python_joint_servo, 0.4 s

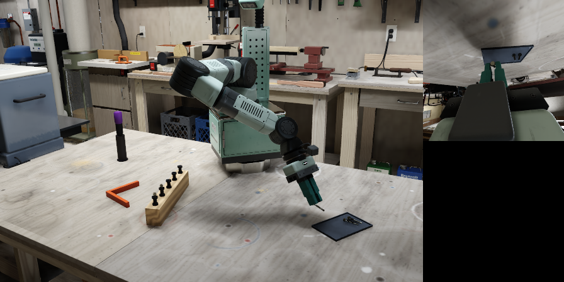R joints 44 81 61 119 47 -41 69, 507 60 75, 49 27 -83, -48 88 0, 11. Camera 1541 -449 627, -93 19 -31, 21 98 -3
arm.servo_j([0.767, 1.408, 1.071, 2.074, 0.824, -0.722, 1.208])
arm.gripper.move(0.011)

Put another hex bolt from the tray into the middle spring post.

arm.servo_j([0.760, 1.104, 0.951, 2.132, 1.411, -0.548, 0.733])
arm.gripper.move(0.000)
